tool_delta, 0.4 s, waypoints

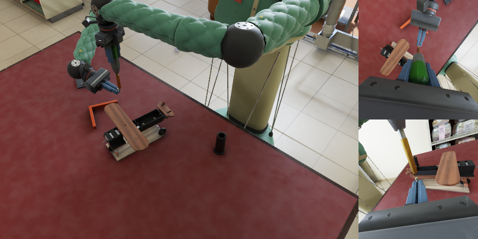R -266 914 988, 86 17 -48, -49 4 -87, 3. L -246 730 977, 0 100 -1, 48 0 88, 33. Camera 1057, 0 74 67, 100 0 0

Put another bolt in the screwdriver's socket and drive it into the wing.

R502500502500502495497 L500501499500500500487
